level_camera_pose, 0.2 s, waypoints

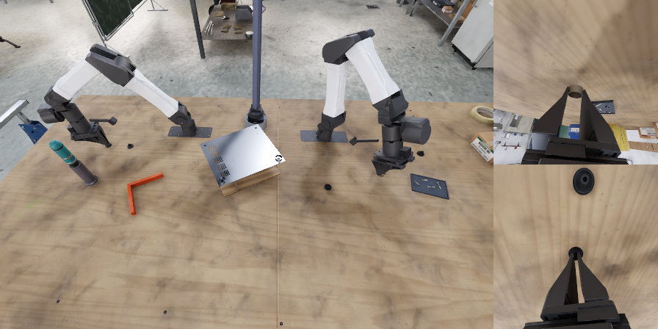R -641 699 700, 2 100 -3, 21 -3 -98, 7. L 464 682 501, 27 88 -38, 81 0 58, 25. Camera 719, -3 78 62, 100 4 0
R340675425502600497521497402007 L616671375527588462581500558025

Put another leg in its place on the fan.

R340675425502600497522497402003 L592657371515588455595500531023
